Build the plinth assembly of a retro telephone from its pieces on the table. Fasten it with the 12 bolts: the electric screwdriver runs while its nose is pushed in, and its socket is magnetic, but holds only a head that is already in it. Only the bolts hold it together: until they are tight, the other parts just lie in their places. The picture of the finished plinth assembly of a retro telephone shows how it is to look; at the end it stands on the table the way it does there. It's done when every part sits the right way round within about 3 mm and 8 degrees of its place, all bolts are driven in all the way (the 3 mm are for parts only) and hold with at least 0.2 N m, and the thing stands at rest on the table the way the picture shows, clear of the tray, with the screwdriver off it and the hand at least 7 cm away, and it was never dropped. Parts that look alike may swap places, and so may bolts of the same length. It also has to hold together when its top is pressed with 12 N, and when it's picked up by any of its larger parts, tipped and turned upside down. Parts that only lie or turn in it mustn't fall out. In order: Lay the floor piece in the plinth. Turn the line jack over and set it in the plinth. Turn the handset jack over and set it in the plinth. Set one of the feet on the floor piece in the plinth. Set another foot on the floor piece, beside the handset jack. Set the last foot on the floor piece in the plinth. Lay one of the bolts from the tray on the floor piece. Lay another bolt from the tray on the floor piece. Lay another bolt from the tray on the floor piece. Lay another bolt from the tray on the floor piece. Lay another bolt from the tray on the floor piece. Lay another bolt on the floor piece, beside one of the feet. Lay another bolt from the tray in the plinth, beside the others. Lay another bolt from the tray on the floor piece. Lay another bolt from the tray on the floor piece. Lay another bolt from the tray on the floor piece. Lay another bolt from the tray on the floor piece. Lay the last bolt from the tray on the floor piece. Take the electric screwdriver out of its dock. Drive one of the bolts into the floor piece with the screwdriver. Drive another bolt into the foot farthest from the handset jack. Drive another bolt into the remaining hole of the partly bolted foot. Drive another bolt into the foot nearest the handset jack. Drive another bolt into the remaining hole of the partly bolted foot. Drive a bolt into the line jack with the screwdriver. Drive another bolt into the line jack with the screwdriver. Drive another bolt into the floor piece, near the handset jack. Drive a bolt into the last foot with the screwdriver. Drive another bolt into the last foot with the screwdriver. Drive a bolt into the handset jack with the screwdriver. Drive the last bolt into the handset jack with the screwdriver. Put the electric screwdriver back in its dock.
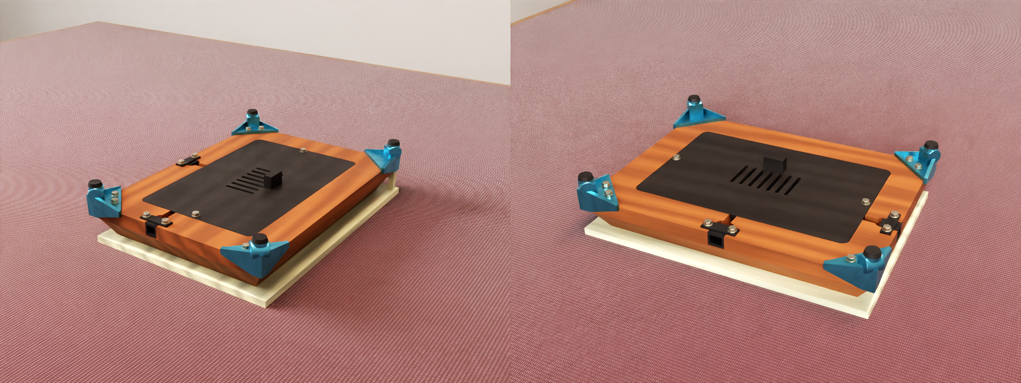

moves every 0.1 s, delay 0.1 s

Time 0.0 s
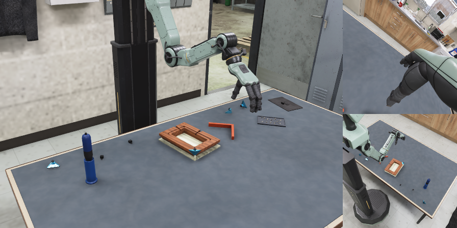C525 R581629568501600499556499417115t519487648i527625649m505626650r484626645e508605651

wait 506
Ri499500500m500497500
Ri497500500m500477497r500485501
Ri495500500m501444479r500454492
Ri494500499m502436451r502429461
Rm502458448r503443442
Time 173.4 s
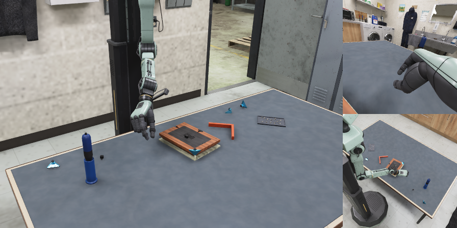C525 R477674573527585454443475422012t520534648i521577650m508552588r487549579e469614708

R465506501497517493500
R465508503497517493500
R465508503497516494500
R464508503497516494500
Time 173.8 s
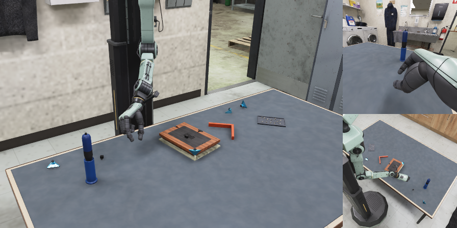C525 R462676573523580444423480440013t520533649i520579650m508552590r487549580e470614708

R464507503497517494500
R465507504498517493500
R466507503498517493500
R466507501498517494500
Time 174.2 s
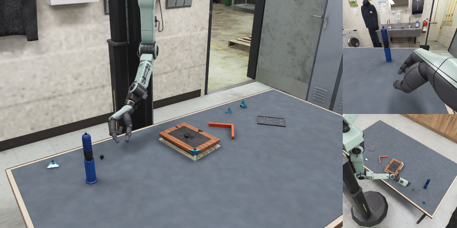C525 R445679574517575436409487461013t520533649i520579650m508552590r487549580e470614706

R467508498497516494500
R468510496497516494500
R471511495498515494500
R479510495499512495500
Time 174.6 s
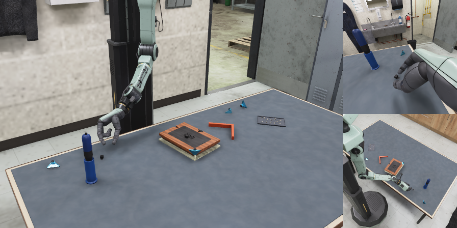C525 R430683573508570429401495484013t520533649i520579650m508552590r487549580e470614700

R486508496499508497500
hold
R499501500
hold
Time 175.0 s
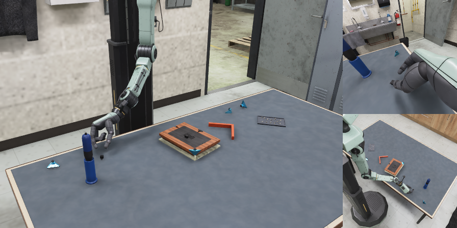C525 R423686572503569428400501496013t520533649i520579650m508552590r487549580e469614694

hold
hold
hold
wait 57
R500501498
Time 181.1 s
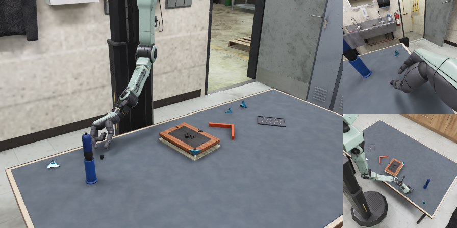C525 R423686572503569428400500496013t520533649i520579650m508552590r487549580e468614694

R502506492
R504510487501500501500
R504511486
R502510488
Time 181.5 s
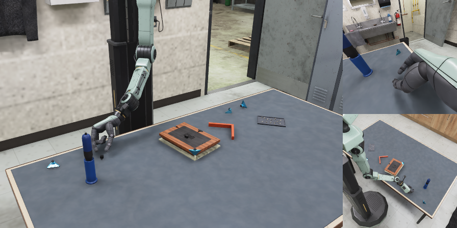C525 R424689568502569428400499496013t520533649i520579650m508552590r487549580e468614689

R501509493501500500500
R501507497
R501506499
R501505498
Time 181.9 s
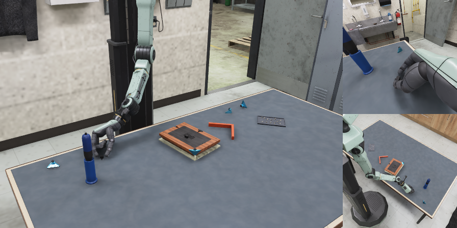C525 R425693565502570429400499496013t520533649i520579650m508552590r487549580e467613683

hold
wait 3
Rt499500500
Rt499504500i500497500
Rt499506500i500495500
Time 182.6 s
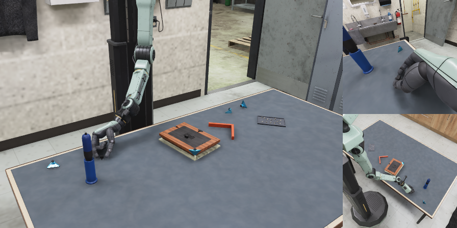C525 R425694564502570429400500496013t520534649i520579650m508552590r487549580e467613682

hold
Rt499506500i501495500
Rt499505500i501495500
Rt499506499i501495500
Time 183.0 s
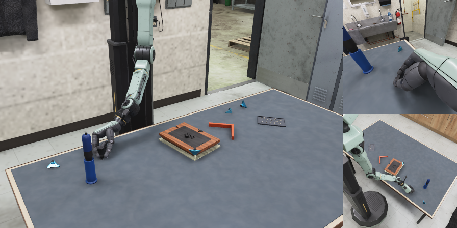C525 R425694564502570429400500496005t521538649i521574650m508552590r487549580e467613682

Rt498507499i500495500
Rt499505499i500497499m500500499r500500499
Rt499508497i501493497m500500496r500500496
hold
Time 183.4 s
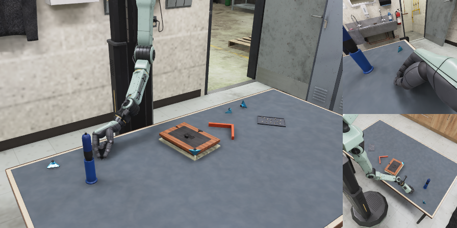C525 R425694564502570429400500496001t521541650i521571651m508552590r487549580e467613682

Rt499509498i501492498m500500496r500500496
Rm500500496r500500497
Rm500500496r500500497
Rm500500496r500500497
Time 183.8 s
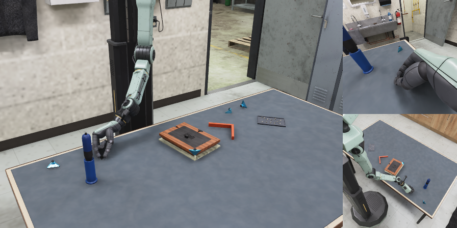C525 R425694564502570429400500496001t521542649i521571650m508552584r487549575e467613682

Rm500500496r500501497
Rr500501497
Rm500501497
R499497500r500501498
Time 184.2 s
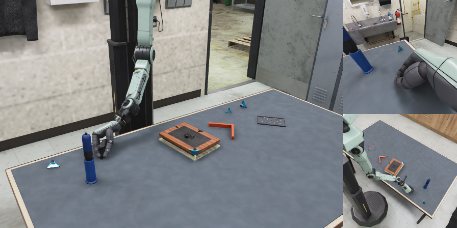C525 R425694564502570429400500496001t521542650i521571651m508553579r487550571e467613682

R500493499500499501500
R501490499502497503500t501508498
R501489499505496505500
R501490497507494508500
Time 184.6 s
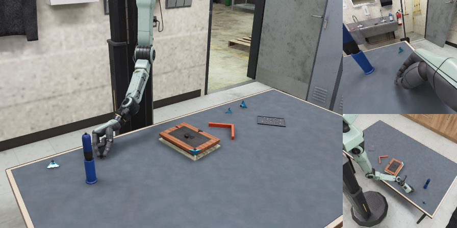C525 R425692565502571430400498494001t519542649i521570651m508554578r487551569e467613684

R502492496509491511500t500504498
R502493496510490512500t500503499
R499502501498502497500
hold
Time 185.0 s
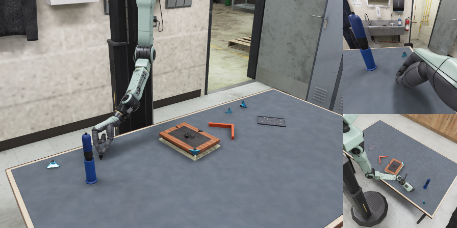C525 R426688563499580440403484481000t520548647i522565649m508554577r487551569e467613684

R499502502497503497500
hold
hold
hold
